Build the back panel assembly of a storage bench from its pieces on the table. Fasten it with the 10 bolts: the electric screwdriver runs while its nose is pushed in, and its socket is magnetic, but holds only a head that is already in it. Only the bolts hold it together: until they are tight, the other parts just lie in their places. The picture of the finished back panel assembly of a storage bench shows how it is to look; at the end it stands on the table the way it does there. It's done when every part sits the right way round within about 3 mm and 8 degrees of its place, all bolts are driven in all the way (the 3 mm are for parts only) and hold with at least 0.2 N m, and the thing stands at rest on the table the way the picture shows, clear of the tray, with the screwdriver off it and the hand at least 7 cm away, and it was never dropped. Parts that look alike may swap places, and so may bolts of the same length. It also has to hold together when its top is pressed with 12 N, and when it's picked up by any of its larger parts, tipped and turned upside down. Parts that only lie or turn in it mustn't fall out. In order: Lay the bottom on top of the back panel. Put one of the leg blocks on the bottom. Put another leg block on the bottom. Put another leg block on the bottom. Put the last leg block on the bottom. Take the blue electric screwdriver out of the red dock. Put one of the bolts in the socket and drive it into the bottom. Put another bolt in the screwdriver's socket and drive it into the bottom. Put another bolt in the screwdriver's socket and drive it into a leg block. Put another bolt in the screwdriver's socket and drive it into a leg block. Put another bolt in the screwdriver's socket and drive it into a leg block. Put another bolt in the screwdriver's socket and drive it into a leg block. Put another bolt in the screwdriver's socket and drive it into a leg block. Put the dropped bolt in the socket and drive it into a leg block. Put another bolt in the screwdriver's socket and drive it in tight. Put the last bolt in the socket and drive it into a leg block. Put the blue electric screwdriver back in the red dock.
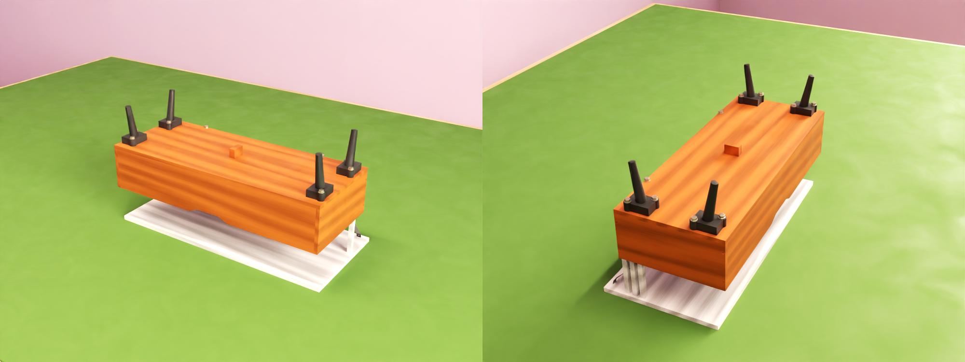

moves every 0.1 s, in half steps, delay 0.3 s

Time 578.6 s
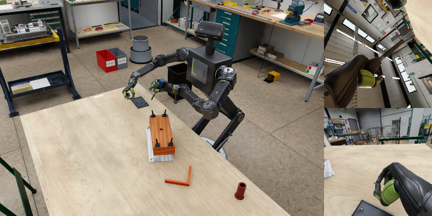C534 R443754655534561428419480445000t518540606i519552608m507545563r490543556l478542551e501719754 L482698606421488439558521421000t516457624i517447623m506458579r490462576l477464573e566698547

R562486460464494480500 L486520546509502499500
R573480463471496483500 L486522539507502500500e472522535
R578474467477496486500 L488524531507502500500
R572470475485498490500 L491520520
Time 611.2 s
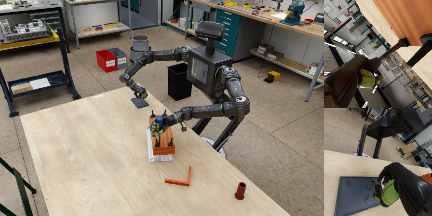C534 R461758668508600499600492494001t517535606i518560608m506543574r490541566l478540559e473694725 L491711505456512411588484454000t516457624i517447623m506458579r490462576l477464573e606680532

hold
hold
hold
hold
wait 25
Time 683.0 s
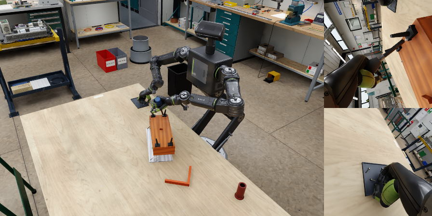C534 R466769669497600501401497511002t518535606i518559608m506543574r490540566l479539559e487712742 L486716568426549453556506418000t516457624i517447623m506458579r490462575l477464573e599682533

hold
Rt500504500i500495500
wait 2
Ri501495500
Rt500501500
R503500501t500503500
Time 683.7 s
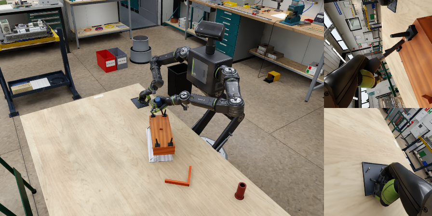C534 R466769669497600501401497511000t518538606i519556608m506543574r490540566l479539559e487712742 L486716568426549453556506418000t516457624i517447623m506458579r490462575l477464573e599682533

R503500501500502500500t500499500i500499500
Rt500502498i500498498m500500499r500500499
Rt500504497i500495497m500500497r500500497l500500497
Rl501500497
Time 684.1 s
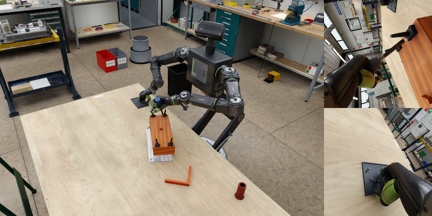C534 R466769669497600501401497512000t518539607i519553608m506543574r490540566l479539559e487713742 L486716568426549453556506418000t516457624i517447623m506458579r490462575l477464573e599682533

Ri501496498m500500497r500500497
Rm500500497r500500497l501501498
R500502500m500500497l500500498
R500500500m500500497r500500497l500500498
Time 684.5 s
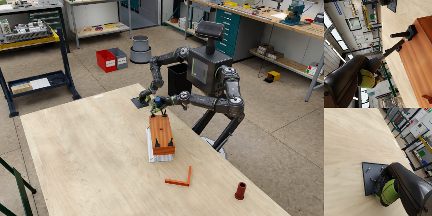C534 R466769669497600501401497512000t518539606i519552608m506543571r490540563l479539557e487713742 L486716568426549453556506418000t516457624i517447623m506458579r490462575l477464573e599682533

Rm500500497r500500497l500500498
Rm500500497l500501498
Rm500500497r500501497l500501498
R503500501t501503499m500500497l500501498
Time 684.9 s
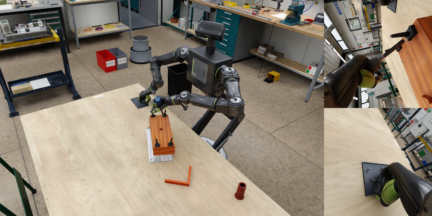C534 R466769669497600501401497512000t517539605i519552607m506543568r490540560l479540554e487713742 L486716568426549453556506418000t516457624i517447623m506458579r490462575l477464573e599682533

Rm500501498r500501499l500501499
Rm500501500r500502500
hold
Rm500501500r499501499e591620503
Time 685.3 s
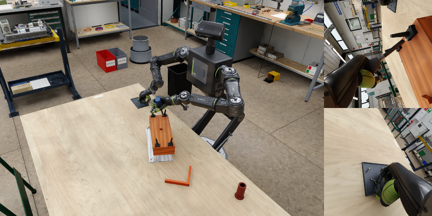C534 R466769669497600501401497512000t518539605i519552608m506544564r490541557l478541552e487713742 L486716568426549453556506418000t516457624i517447623m506458579r490462575l477464573e599682533

Rr499501499l500500499
Rm500500499
R500500512501502502500l501500500
Rm500499501r500500501
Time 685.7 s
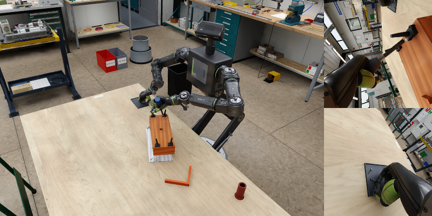C534 R466769667497600500401497510000t518539605i519552608m506545564r490542557l478541552e491718742 L486717568426549453556506418000t516457624i517447623m506458579r490462575l477464573e599682533

Ri500497498l501500501
Rr500499501
Rm500500501l500499501
hold
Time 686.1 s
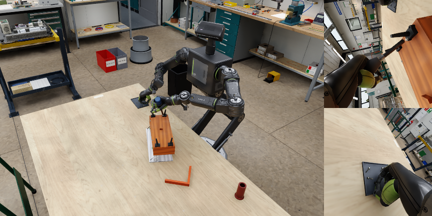C534 R466769669497600501401497512000t518539605i519552608m506544564r490543557l479541552e499727743 L486716568426549453556506418000t516457624i517447623m506458579r490462575l477464573e599682533

hold
hold
hold
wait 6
Rt501502500
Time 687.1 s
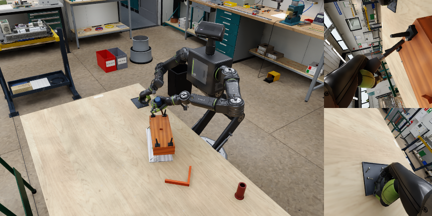C534 R466769669497600501401497512000t518539605i519552608m506544565r490542558l478540553e499727743 L486716568426549453556506418000t516457624i517447623m506458579r490462575l477464573e599682533

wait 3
R500498500
R496484500 L504486502
R487466498500498500500 L504474502
R463454492500494500500t500503499i501496498 L502462503
R441452484500486500500t500504498m500501499l500501500 L501454506500498500500
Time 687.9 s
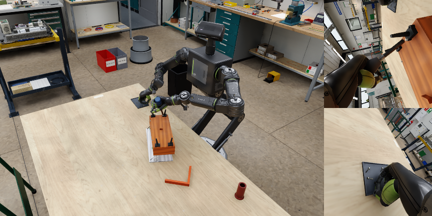C534 R466769669497600501401497512000t518539606i519552608m506544565r490542558l478540553e498727742 L486716568426549453556506418000t516457624i517447623m506458579r490462575l477464573e599682533

R437458473500476500500r500501499l500501499 L498450515499496503500
R447464467498466501500i501495497m500501498r500501498 L495448526501492506500e480484503
R464470464496460500500e480474503 L496450535503490510500
R483478464490458499500 L498458543502488511500
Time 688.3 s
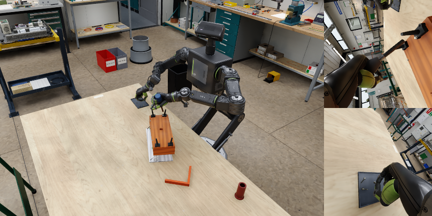C534 R458761667497600501400497506000t518539606i519552608m506544565r490542558l478541553e494724741 L486709568427549453557506418000t516457624i517447623m506458579r490462575l477464573e599678533

R492484467476462496500l500500499 L496466547501484513500
R502494476465468489500 L494484553503484512500
R506492480458472485500 L494488555501484513500
R510494482456476482500 L494494555499484514500
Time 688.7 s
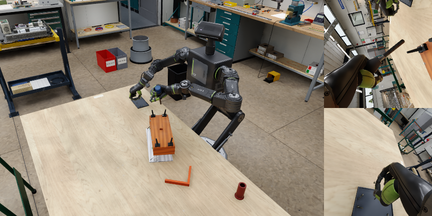C534 R449755659498600497403497478000t518539606i520552608m506545563r490543556l478541551e490719741 L485699575427544448562511422000t516457624i517447623m506458579r490462575l477464573e594676534

R511494484456480478500 L494498555499484514500
R514494484455482476500 L495500557498484513500
R517496485457482475500 L495504557498486513500
R518496487458484474500 L497510556497486511500
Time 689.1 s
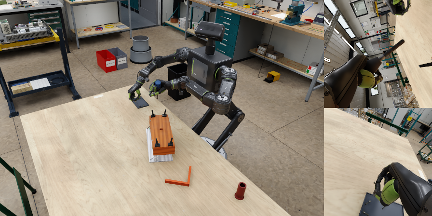C534 R450754652512595470410498457000t518539606i520552608m506545563r490543556l478541551e494715749 L483697587430537439570519431000t516457624i517447623m506458579r490462575l477464573e579682538

R519496486459486471500 L495516554499486510500
R521494485459486471500 L491520555499488510500
R527492483461486470500 L487526552496488509500e443530560
R534490482461486470500 L488530549498490508500
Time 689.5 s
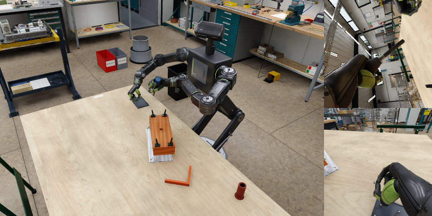C534 R454752648535576445416499446000t518539606i520552608m506545563r490543556l478541551e496713754 L481698599434529431575525439000t516457624i517447623m506458579r490462575l477464573e562690547

R540488481463488471500 L489532544499492505500
R547486481469488472500 L489534535498494504500
R549478484476492480500 L490530525e479518531
R548474487486494488500 L492526517
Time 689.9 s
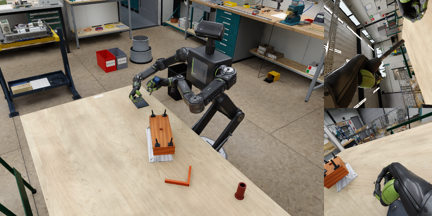C534 R459750644555546431422500437000t518539606i520552608m506545563r490543556l478541551e501723750 L478704610438523425578530445000t516457624i517447623m506458579r490462575l477464573e550697560

R536472490493496492500 L496518512
R524476493 L497512507
R513486494500500500500
L503500501
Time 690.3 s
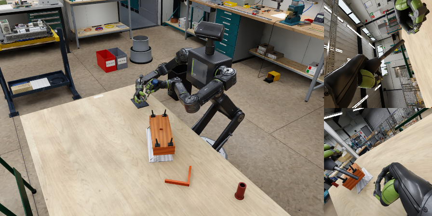C534 R470745640565524428426500433000t518539606i520551608m506545563r490543556l478541551e506731747 L475711616440520423579530447000t516457624i517447623m506458579r490462575l477464573e545702568

L503498501503500501500
hold
hold
hold
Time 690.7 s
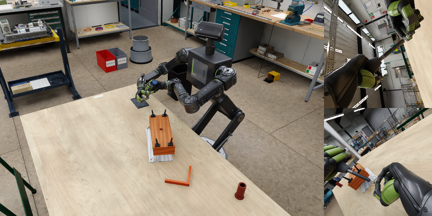C534 R473742639566522428426500432000t518539606i520551608m506545563r490543556l478541551e507730748 L475713617440520423579530446000t516457624i517447623m506458579r490462575l477464573e545703569

Ri500496498
Rt501504498
hold
hold
hold
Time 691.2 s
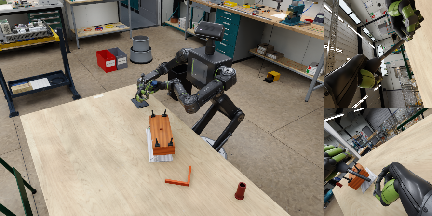C534 R473742639566522428427500432000t518539606i520551608m506545563r490543556l478541551e507730748 L474713617440521423579531447000t516457624i517447623m506458579r490462575l477464573e545703569

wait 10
Rt500504498
hold
hold
hold
R503496498
R505492497
R505492497
R503492498
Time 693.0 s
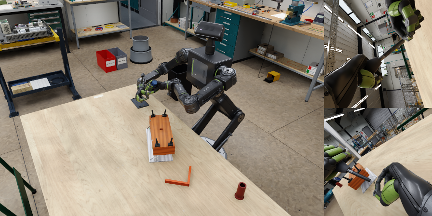C534 R473742639566522428427500432000t518539606i519551608m506545563r490543556l478541551e507730748 L474713617440521423579531447000t516457624i517447623m506458579r490462575l477464573e545703569

R503494498
hold
hold
hold
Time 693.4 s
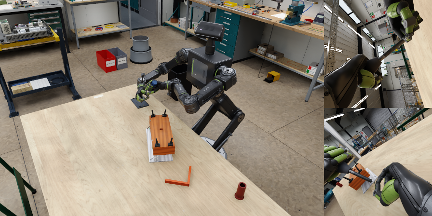C534 R473741639566522428427500432000t518539606i519551608m506545563r490543556l478541551e506730749 L474713617440521423579531447000t516457624i517447623m506458579r490462575l477464573e545703569

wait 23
Rt500506496i501494496m500500501l501500501
R503494498t501511494i502490493r500500501
R503492498t501513492i503488491
R503492498r500500499
R503494498t501514492i503487491m500500499r500500499
R504494500l500500499
R504494500
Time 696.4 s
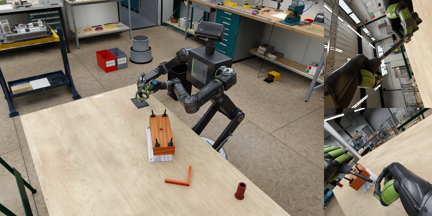C534 R473740639566522428427500432000t518540606i519552608m506545564r490543557l478541551e506729749 L474713617440521423579531447000t516457624i517447623m506458579r490462575l477464573e545703569

R503494498
R503494498
R504492500504502502500
R506490499508502502500
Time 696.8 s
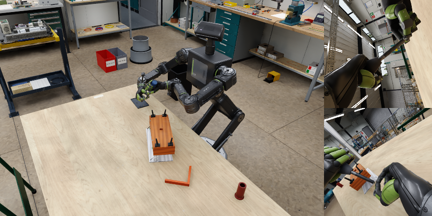C534 R473740638566522428427500432000t518540606i519552608m507545563r490543556l478541551e506729749 L474713617440521423579531447000t516457624i517447623m506458579r490462575l477464573e545703569

R506490499509502504500
R507488496509502504500
R507486496509502504500
R509484495508502502500
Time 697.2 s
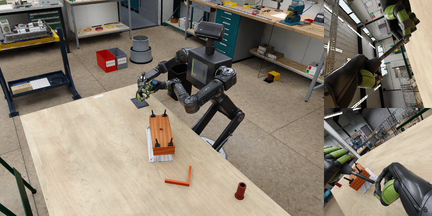C534 R474739638565526429426502433000t517540606i519552608m507545563r490543556l478541551e504726751 L475713617440521423579531447000t516457624i517447623m506458579r490462575l477464573e545703568

R509486495i503486490
R508486493
Rt504513492
R507490496
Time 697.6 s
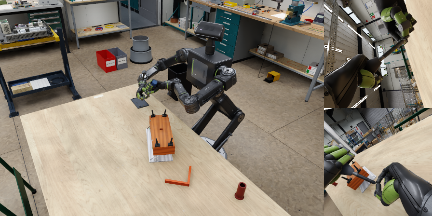C534 R474738638563531429425505435000t516540606i519552609m507545563r490543556l478541551e502722752 L475713617439521423578531447000t516457624i517447623m506458579r490462575l477464573e545703568

R507490496
hold
hold
hold
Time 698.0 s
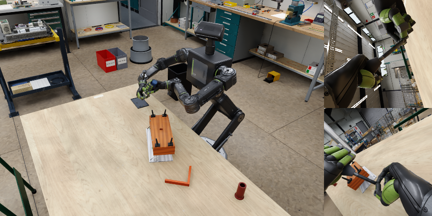C534 R474737638563532429424505435000t517540606i519552609m507545563r490543556l478541551e501721753 L475713617439521423578531446000t516457624i517447623m506458579r490462575l477464573e545703568

Ri503487490
Ri503488491
Rt502514491i503488491
hold
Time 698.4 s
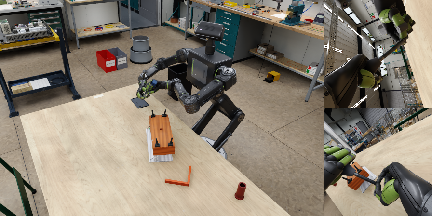C534 R474737638563532429424505435000t517540606i519551608m507545563r490543556l478541551e501721753 L475713617439521424578531446000t516457624i517447623m506458579r490462575l477464572e545703568

hold
hold
L504502502500498500500
hold
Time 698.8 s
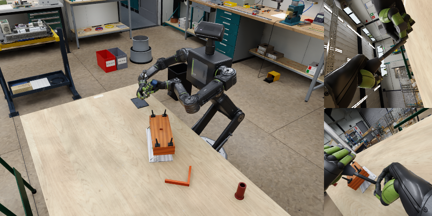C534 R474737638563532429424505435000t517541606i519550607m507545563r490543556l478541551e501721753 L474713617439521423578531446000t515457624i517447623m506458579r490462575l477464572e545703568

hold
Lt503486495
hold
hold
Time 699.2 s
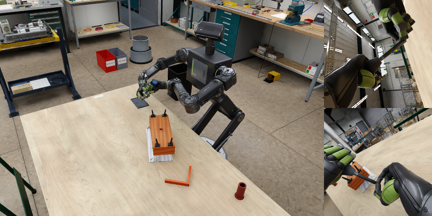C534 R475737638563532429424505435000t517541606i519550607m507545563r490543556l478541551e501721753 L475712617440521423579531447000t516457624i517447623m506458579r490462575l477464572e545703568

Lt502486495
hold
hold
hold
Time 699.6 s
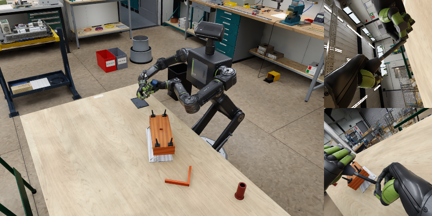C534 R475737638563532429424505435000t517541606i519550607m507545563r490543556l478541551e501721753 L475712617440521423579531447000t516457624i517447623m506458579r490462575l477464572e545703568

hold
hold
hold
hold
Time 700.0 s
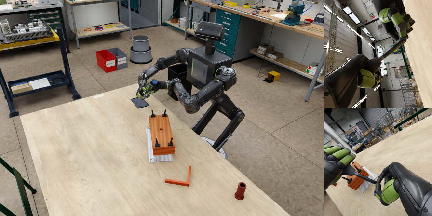C534 R475737638563532429424505435000t517541606i519550607m507545563r490543556l478541551e501721753 L475712617440521423579531447000t516457624i517447623m506458579r490462575l477464572e545703568

hold
hold
hold
hold
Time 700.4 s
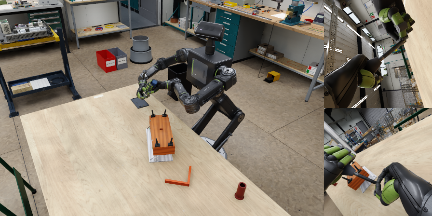C534 R475737638563532429424505435000t517541606i519550607m507545563r490543556l478541551e501721753 L475712617440521423579531447000t516457624i517447623m506458579r490462575l477464572e545703568

hold
hold
hold
hold
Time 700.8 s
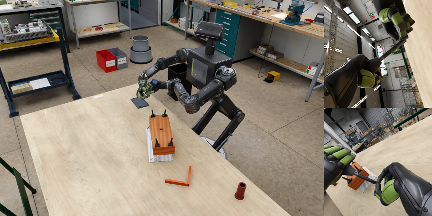C534 R475737638563532429424505435000t517541606i519550607m507545563r490543556l478541551e501721753 L475712617440521423579531447000t516457624i517447623m506458579r490462575l477464572e545703568

hold
hold
hold
hold
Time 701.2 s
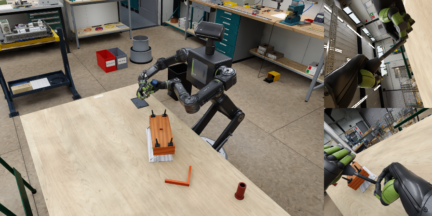C534 R475737638563532429424505435000t517541606i519550607m507545563r490543556l478541551e501721753 L475712617440521423579531447000t516457624i517447623m506458579r490462575l477464572e545703568

hold
hold
hold
hold
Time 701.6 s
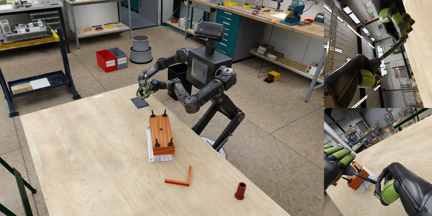C534 R475737638563532429424505435000t517541606i519550607m507545563r490543556l478541551e501721753 L475712617440521423579531447000t516457624i517447623m506458579r490462575l477464572e545703568

hold
hold
hold
Ri503488492
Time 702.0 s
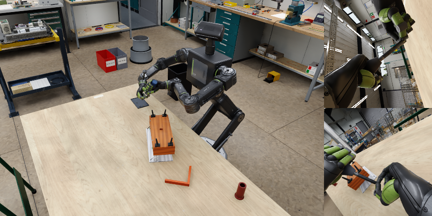C534 R475737638563532429424505435000t517541606i519550607m507545563r490543556l478541551e501721753 L475712617440521423579531447000t516457624i517447623m506458579r490462575l477464572e545703568

hold
hold
hold
hold
